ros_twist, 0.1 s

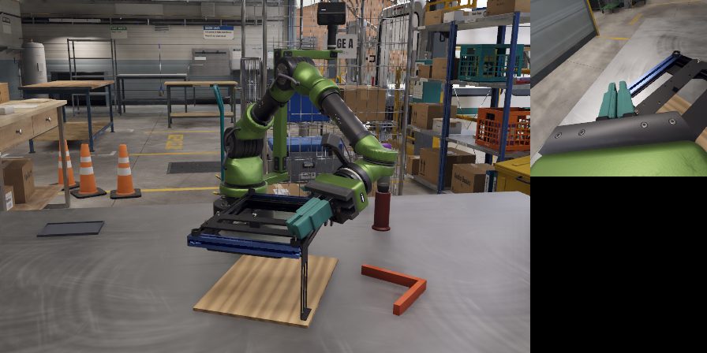R 436 -397 169, -21 -90 -38, -97 23 0, 6. Camera 859 -1052 431, -58 78 -22, 80 60 0

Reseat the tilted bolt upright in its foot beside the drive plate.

twist: {linear: {x: 0.008, y: 0.006, z: 0.030}, angular: {x: 0.00, y: 0.00, z: 0.00}}
gripper: {position: 0.000}
